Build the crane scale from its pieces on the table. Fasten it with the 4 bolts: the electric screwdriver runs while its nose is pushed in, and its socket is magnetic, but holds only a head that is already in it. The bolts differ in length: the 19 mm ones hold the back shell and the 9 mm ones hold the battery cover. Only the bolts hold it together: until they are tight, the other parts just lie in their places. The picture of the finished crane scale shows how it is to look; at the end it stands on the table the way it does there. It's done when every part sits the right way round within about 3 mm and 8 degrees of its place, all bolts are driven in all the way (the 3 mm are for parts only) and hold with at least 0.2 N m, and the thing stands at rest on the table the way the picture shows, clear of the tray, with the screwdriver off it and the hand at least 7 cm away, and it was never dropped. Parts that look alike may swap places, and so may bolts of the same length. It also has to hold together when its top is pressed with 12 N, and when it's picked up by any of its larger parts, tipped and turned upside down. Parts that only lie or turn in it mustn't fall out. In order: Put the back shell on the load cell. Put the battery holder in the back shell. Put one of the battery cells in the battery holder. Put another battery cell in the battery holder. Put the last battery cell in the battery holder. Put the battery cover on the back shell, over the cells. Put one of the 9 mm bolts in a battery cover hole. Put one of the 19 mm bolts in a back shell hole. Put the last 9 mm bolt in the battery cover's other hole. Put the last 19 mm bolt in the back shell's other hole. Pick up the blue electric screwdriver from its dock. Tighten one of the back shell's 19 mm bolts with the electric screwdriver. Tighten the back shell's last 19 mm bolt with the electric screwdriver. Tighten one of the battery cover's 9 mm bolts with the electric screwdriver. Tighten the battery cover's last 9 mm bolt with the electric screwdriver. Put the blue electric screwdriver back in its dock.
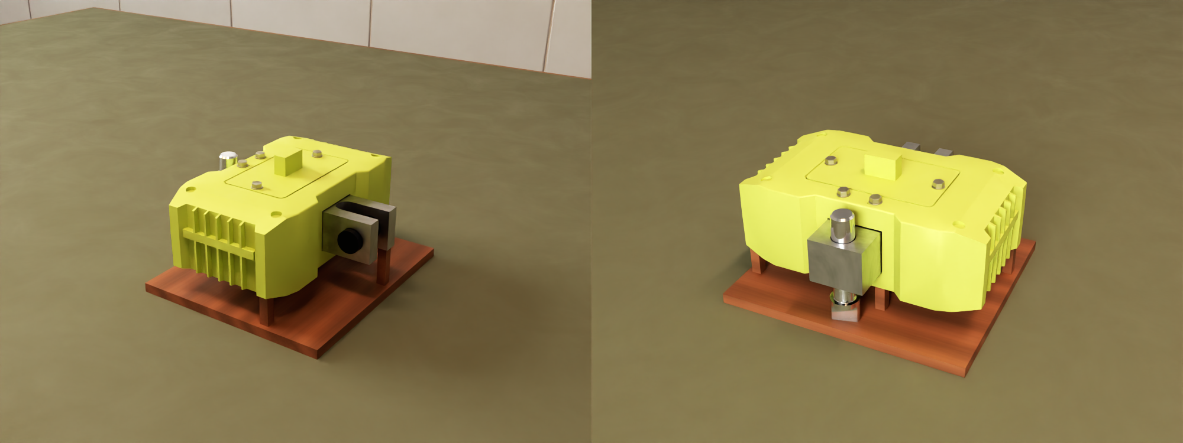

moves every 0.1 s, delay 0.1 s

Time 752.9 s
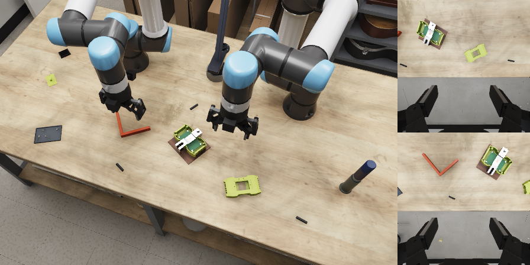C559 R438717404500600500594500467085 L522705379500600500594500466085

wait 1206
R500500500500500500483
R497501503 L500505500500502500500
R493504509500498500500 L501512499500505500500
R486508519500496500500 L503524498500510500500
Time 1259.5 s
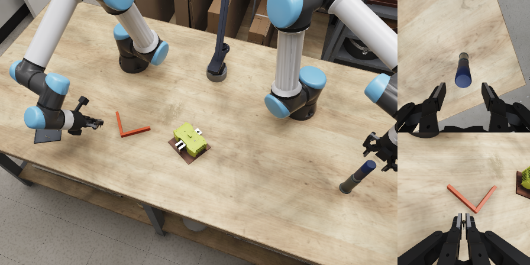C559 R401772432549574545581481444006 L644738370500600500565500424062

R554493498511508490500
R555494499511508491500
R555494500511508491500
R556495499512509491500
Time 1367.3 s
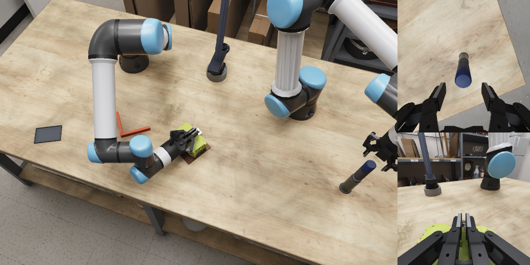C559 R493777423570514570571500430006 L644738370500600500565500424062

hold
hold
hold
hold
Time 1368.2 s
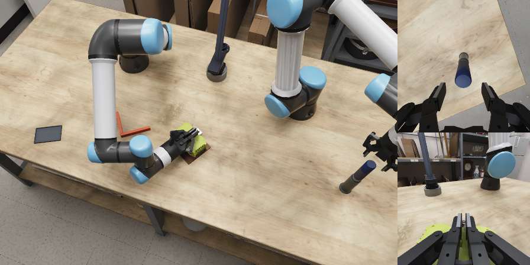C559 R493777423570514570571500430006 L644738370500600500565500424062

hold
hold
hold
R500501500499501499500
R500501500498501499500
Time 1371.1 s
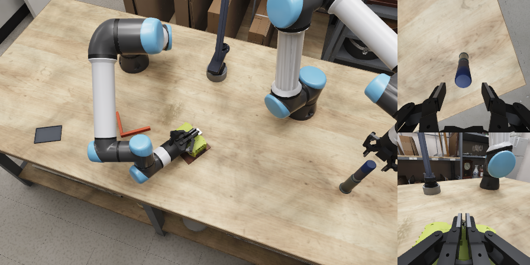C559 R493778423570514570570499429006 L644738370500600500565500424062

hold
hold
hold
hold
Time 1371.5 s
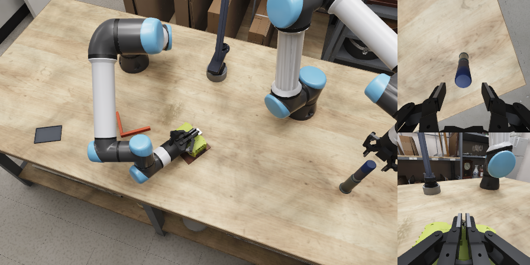C559 R493778423570514570570499429006 L644738370500600500565500424062

hold
hold
hold
hold
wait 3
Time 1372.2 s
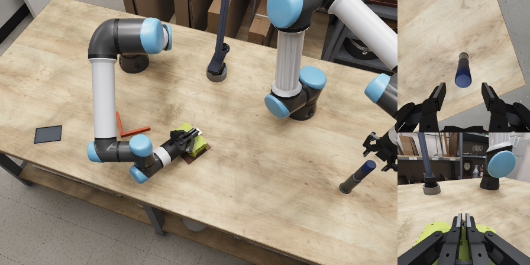C559 R493778423570514570570499429006 L644738370500600500565500424062

hold
hold
hold
hold
hold
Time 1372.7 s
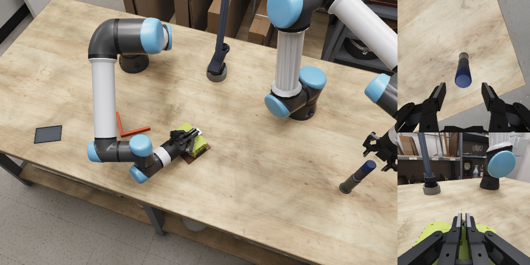C559 R493778423570514570570499429006 L644738370500600500565500424062

hold
hold
hold
hold
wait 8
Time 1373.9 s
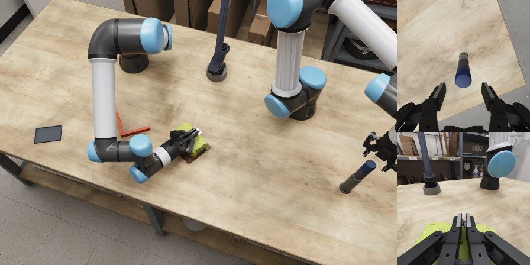C559 R493778423570514570570499429006 L644738370500600500565500424062

hold
hold
hold
hold
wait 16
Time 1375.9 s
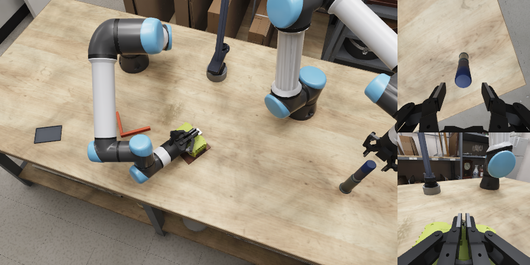C559 R493778423570514570570499429006 L644738370500600500565500424062

hold
hold
hold
hold
hold
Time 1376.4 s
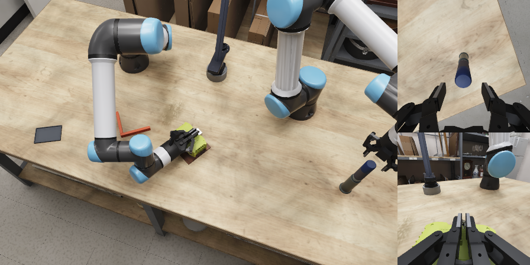C559 R493778423570514570570499429006 L644738370500600500565500424062

hold
hold
hold
hold
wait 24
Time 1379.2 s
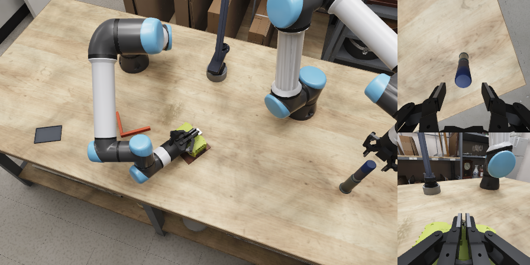C559 R493778423570514570570499429006 L644738370500600500565500424062

hold
hold
hold
hold
hold
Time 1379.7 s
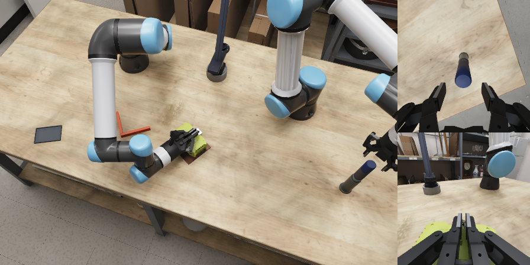C559 R493778423570514570570499429006 L644738370500600500565500424062

hold
hold
hold
hold
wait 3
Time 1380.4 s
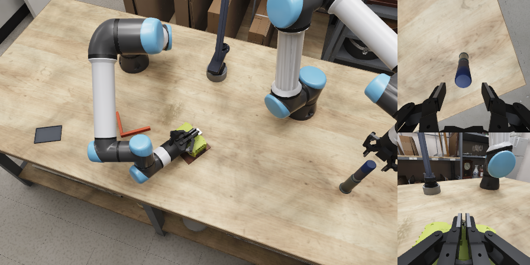C559 R493778423570514570570499429006 L644738370500600500565500424062

hold
hold
hold
hold
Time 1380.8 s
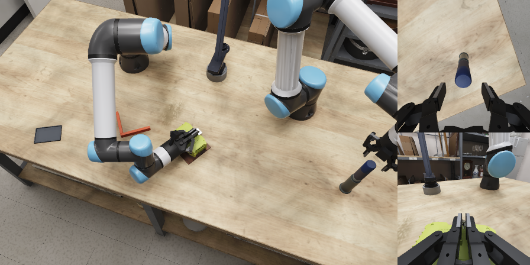C559 R493778423570514570570499429006 L644738370500600500565500424062

hold
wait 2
L500503500500500500488
L500508501
L499514501
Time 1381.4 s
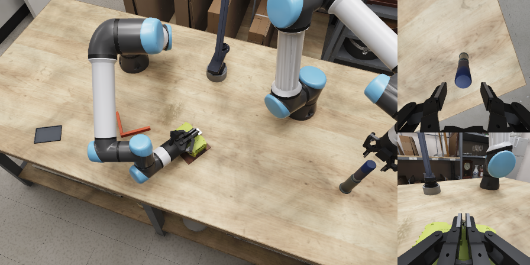C559 R493778423570514570570499429006 L644740371500600500565501424051

L500517500
L500520500
L500520500
L500518500
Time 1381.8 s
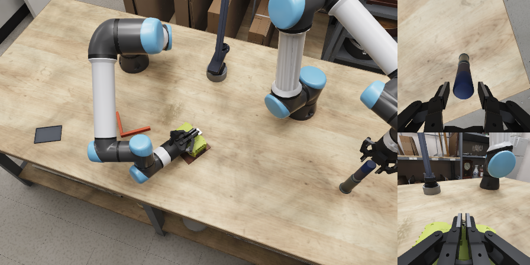C559 R493778423570514570570499429006 L644748371499600500565501424050

L500515500
L500511500
hold
L500501500500500500460
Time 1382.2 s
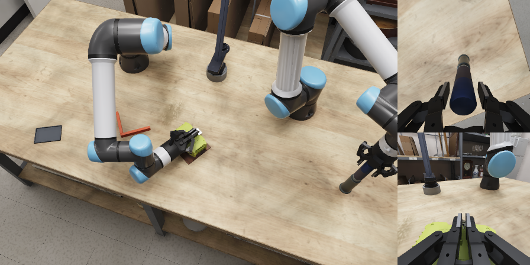C559 R493778423570514570570499429006 L644753371500600500565501424050

L500500500500500500460
L500500500500500500460
L499501501500500500490
L500501501500500500490
